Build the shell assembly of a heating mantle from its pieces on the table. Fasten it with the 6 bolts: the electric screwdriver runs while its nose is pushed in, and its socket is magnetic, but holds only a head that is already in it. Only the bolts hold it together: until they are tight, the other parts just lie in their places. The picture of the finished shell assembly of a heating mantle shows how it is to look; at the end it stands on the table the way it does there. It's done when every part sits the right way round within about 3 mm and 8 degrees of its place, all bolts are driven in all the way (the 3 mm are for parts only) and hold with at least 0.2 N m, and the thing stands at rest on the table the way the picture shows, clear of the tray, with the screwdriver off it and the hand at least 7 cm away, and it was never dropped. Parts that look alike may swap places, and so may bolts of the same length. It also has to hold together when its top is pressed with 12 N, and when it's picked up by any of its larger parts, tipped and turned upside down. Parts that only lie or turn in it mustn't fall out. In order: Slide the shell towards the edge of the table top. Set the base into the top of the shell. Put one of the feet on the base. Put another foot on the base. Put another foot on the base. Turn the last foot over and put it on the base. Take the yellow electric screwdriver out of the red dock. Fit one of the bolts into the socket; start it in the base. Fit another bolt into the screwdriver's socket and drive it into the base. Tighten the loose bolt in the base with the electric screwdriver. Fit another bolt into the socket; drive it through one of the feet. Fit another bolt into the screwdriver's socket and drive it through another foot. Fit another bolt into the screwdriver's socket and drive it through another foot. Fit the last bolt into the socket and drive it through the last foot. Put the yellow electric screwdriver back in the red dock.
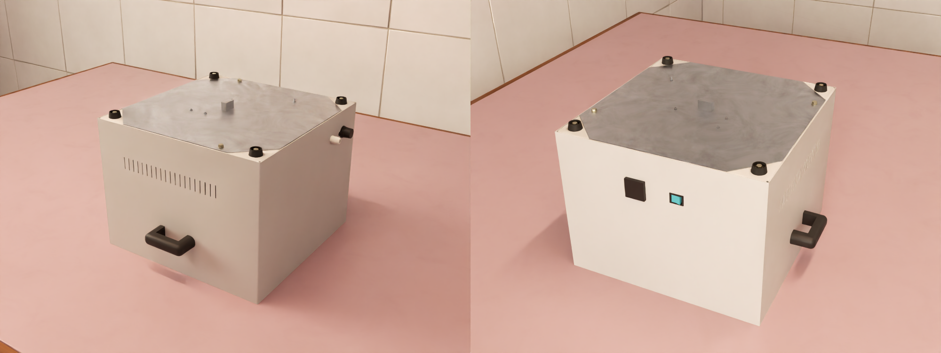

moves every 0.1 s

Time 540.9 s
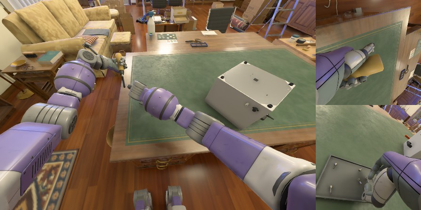C554 R495630350500600499576501565004t517533607i518561608m507543574r490540566e537582287 L457584395584494554513405470000t565404579i521468581m505473565r488471560e425567286 E495554

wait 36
R500500500
R498504503500501500500
R496509507
R496511507501501499500e491494503
R498511504
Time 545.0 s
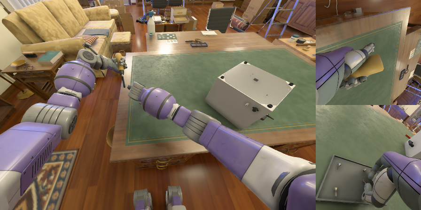C554 R494634352501600500577499564004t517533607i518561608m507543574r490540566e534581288 L457584395584494554513405470000t565404579i521468581m505473565r488471560e425567286 E495554

R499507502
R500503500
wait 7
R500500500
hold
R500501500
hold
R500501500
hold
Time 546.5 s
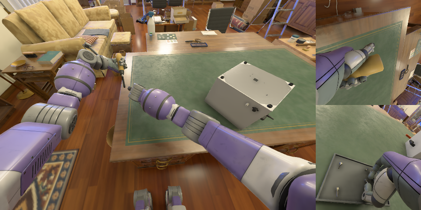C554 R494636352501600500577499564004t517533607i518561608m507543574r490540566e533581288 L457584395584494554513405470000t565404579i521468581m505473565r488471560e425567286 E495554

hold
Rt500499500
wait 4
Re492508489
hold
hold
R500501500500500500500t500502500i500499500
Rt500505500i500495500
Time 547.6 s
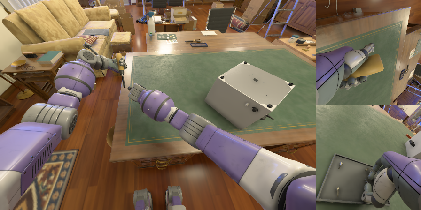C554 R494636352501600500577499564004t517533607i518561608m507543574r490540566e531583285 L457584395584494554513405470000t565404579i521468581m505473565r488471560e425567287 E495554

hold
hold
R500501499i500495501
hold
Rt500501500i500495500
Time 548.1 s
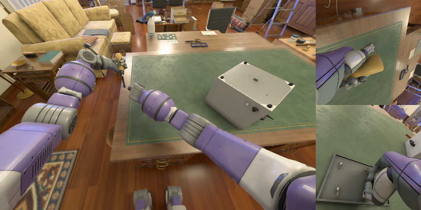C554 R494636352500600500577499564000t517538607i519554608m507543574r490540566e531583285 L457584395584494554513405470000t565404579i521468581m505473565r488471560e425567286 E495554

Rt500502500i500497500
Rt500504500
Rt500505500
Rt500501499i500498499
Rt501503497i501496497m500500498r500500498
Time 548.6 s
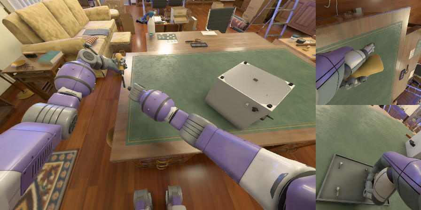C554 R494636352500600500577500564000t517540607i519553608m507543574r490540566e531583285 L457584395584494554513405470000t565404579i521468581m505473565r488471560e425567287 E495554

Ri501495497m500500497r500500497
Rt501504497i501495497m500500497
Ri501495498m500500497r500500497
Rm500500497r500500497
Rm500500497
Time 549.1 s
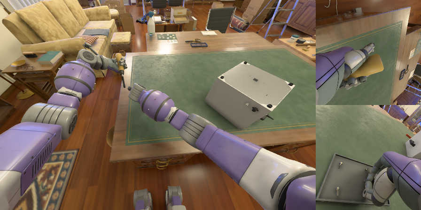C554 R494636352500600500577500564000t518538606i519551607m507543570r490541562e531583285 L457584395584494554513405470000t565404579i521468581m505473565r488471560e425567287 E495554

Rm500500497r500500497
R501498499500502500500m500500497
R502493496500504500500m500500497r500501497e503498503
R504492490500511500500m500500497e504497504
R509496484500519500500m500501498r500501498e503497504
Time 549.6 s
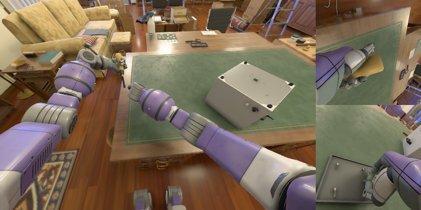C554 R495634350500600500581500558000t518538606i520551608m507543565r490541558e532582286 L457584395584494554513405470000t565404579i521468581m505473565r488471560e425567286 E495554

R510499481500522500500m500501498r500501498e502497503
R509499484500519500500
R506502488499514500500m500501499r500501499e500498502
R504505491499510500500
R503505496500506499500e500497503
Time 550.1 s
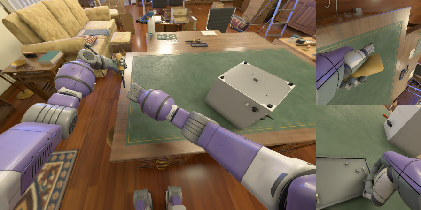C554 R499635343500600500595500531000t518539606i520551608m507545563r490543556e533582287 L457584395584494554513405470000t565404579i521468581m505473565r488471560e425567286 E495554

R501505498
R500503500
R500502500
hold
hold
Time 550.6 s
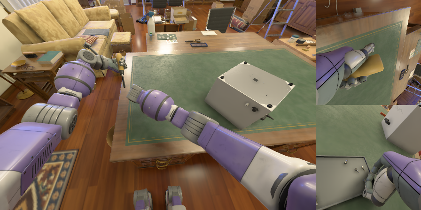C554 R499636342501600500596499529000t518538606i520551608m507545563r490543556e532581287 L457584395584494554513405470000t565404579i521468581m505473565r488471560e425567287 E495554

hold
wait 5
R500501500
hold
R500500500
hold
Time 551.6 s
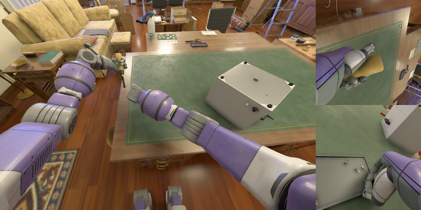C554 R499636342501600500596499529000t518538606i520551608m507545563r490543556e532581287 L457584395584494554513405470000t565404579i521468581m505473565r488471560e425567286 E495554

hold
hold
hold
Re498504495
hold
hold
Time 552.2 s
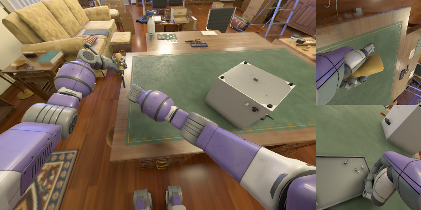C554 R499635342501600500596499529000t518538606i520551608m507545563r490543556e532582286 L457584395584494554513405470000t565404579i521468581m505473565r488471560e425567286 E495554

hold
Rt500502499i500498499
Rt501500500i500499500
Rt500499500i500501500
Rt500498500i500502500
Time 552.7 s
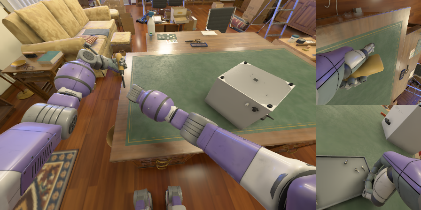C554 R499636342501600500596499529000t518538606i519551608m507545563r490543556e532582286 L457584395584494554513405470000t565404579i521468581m505473565r488471560e425567286 E495554

Rt500497500i500503500
Rt500496500i500504500
Ri500506501
Rt500497501i499506501
Rt500497500i499505501
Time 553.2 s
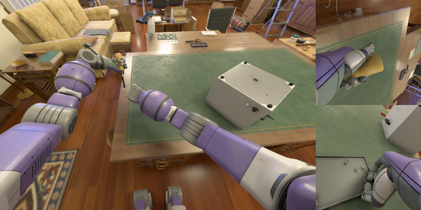C554 R499635342501600500596499529002t518534606i519557608m507545563r490543556e532582286 L457584395584494554513405470000t565404579i521468581m505473565r488471560e425567286 E495554

hold
hold
hold
R501500500m499499512r500498510
R501497500t500502500i500498499m499499510r500498509
R500494500t500505499i500496498m500499505r500499504e504497504
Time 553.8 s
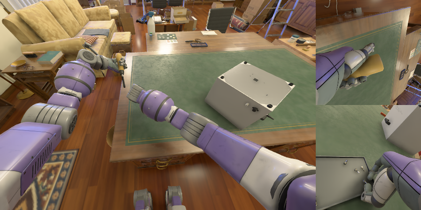C554 R499635342501600500596499529004t518532606i519559608m506543571r490541563e532582286 L457584395584494554513405470000t565404579i521468581m505473565r488471560e425567286 E495554

R500491500m500500497r500500497
R502490500500499501500t499501501i499502501m500500502r500500502e508496505
R505490501500497503500m500499503r500499504
R509493502500493505500
R515498502499489507500t500499500i500501500m500501502
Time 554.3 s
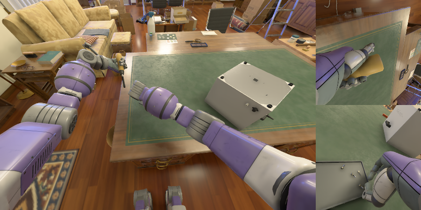C554 R501631343497600500594503534000t517535607i518559608m506543573r490540565e539582288 L457584395584494554513405470000t565404579i521468581m505473565r488471560e425567286 E495554

R518501504499487508500
R520502504499486509500m500501501
R520502505499486509500
R519503505499486509500
R519502505500486509500
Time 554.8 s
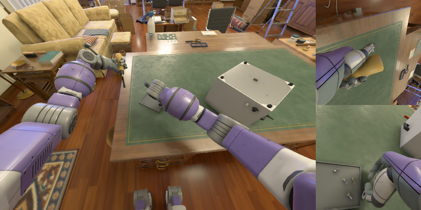C554 R510632345482598496581517556002t517535606i518559608m506544574r490540566e557584285 L457584395584494554513405470000t565404579i521468581m505473565r488471560e425567286 E495554

R519502505500486509500
R517502504500487509500
R515502503499489508500
R511501502499493505500
R505500502500497502500
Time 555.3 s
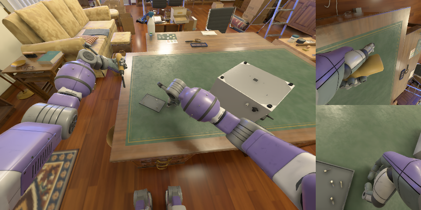C554 R518632347470595490564528571002t517535606i518559608m506544574r490540566e572584281 L457584395584494554513405470000t565404579i521468581m505473565r488471560e425567286 E495554

hold
hold
hold
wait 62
L502501500
L511507499499499503500
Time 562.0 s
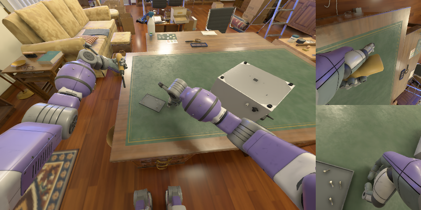C554 R519632347470595490564528572002t517535606i518559608m506544574r490540566e572583281 L457585396584494554513405470000t565404579i521468581m505473565r488471560e426567286 E495554

L520516498498497506500
L530522497498496509500
L534528497497495510500
L537529496497495510500
L536529496497494510500
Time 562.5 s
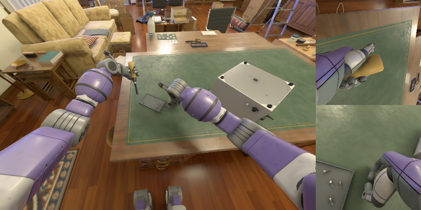C554 R518632347470595490564528572002t517535606i518559608m506544574r490540566e572583280 L474599394579510560530408475000t565404579i521468581m505473565r488471560e432573284 E495554

L537529496497494511500e521507501
L537529497497494511500
L536528497497495510500
L533526497497495509500
L526520497498496508500
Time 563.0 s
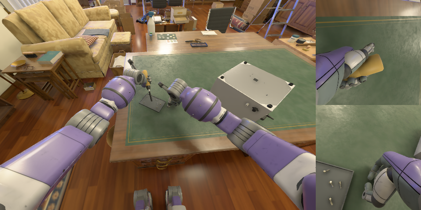C554 R518632347470595490564528572002t517535606i518559608m506544574r490540566e572583280 L492614393570525567548414482000t565404579i521468581m505473565r488471560e445576285 E495554

L520515497498497506500
L511508498
hold
hold
hold
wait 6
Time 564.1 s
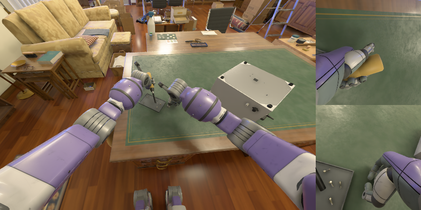C554 R518632347470595490564528572002t517535606i518559608m506544574r490540566e572583280 L496617392568528568551415484000t565404579i521468581m505473565r488471560e451576286 E495554

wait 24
L501501499
L500501497501499501500
L501504496
L501504495502499501500
L502505496
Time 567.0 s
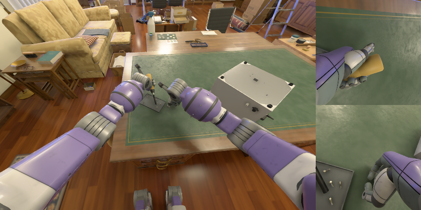C554 R518632347470595490564528572002t517535606i518559608m506544574r490540566e572583280 L496619390567527570552416483000t565404579i521468581m505473565r488471560e451578284 E495554

L500504498501499501500
L500504499
L500504499
hold
L500501499r500499496
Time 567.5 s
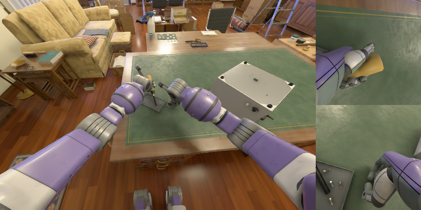C554 R518632347470595490564528572002t517535606i518559608m506544574r490540566e572583281 L496621390566527570553417482000t565404579i521468581m505473565r488471560e451579283 E495554

hold
L501500498
L501499498
L501500497
hold
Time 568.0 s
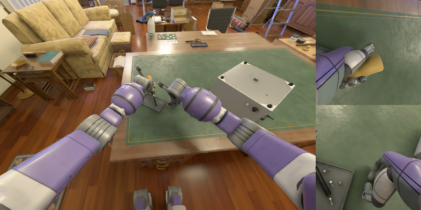C554 R518632347470595490564528572002t517535606i518559608m506544574r490540566e572583280 L496621389566527570553417483000t565404579i521468581m505473564r488471559e451580282 E495554

hold
hold
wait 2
Le529511488
hold
hold
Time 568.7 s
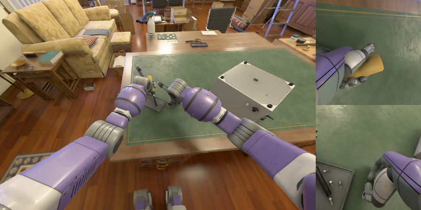C554 R518632347469595490564528572002t517535606i518559608m506544574r490540566e572583281 L496621389566527570552417482000t565404579i521468581m505473564r488471559e457582279 E495554

hold
hold
hold
hold
L500500500
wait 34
L499500499
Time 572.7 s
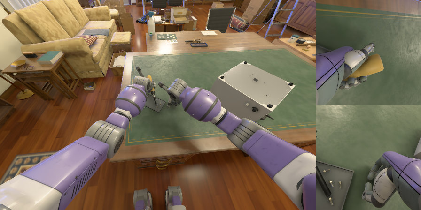C554 R518632347470595490564528572002t517535606i518559608m506544574r490540566e572583280 L496621389566527570553417483000t565404579i521468581m505473564r488471559e458582279 E495554

L499500498e494501499
L499500497
L500499497
L502500495e494503498
L503500494
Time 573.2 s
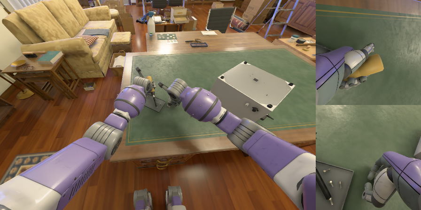C554 R518632347470595490564528572002t517535606i518559608m506544574r490540566e572583280 L496621387566527570553417483000t565404579i521468581m505473564r488471559e456583278 E495554

L503499493e493503497
L503499494
L502500495e493501499
L502500496
L502499496e494501500
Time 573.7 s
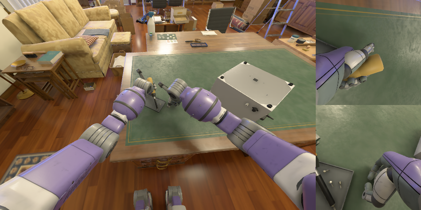C554 R518632347470595490564528572002t517535606i518559608m506544574r490540566e572583281 L498621385566527570553417483000t565404579i521468581m505473564r488471559e452585277 E495554

L502500496
L501500496
L501500497
L501500497
L501499498
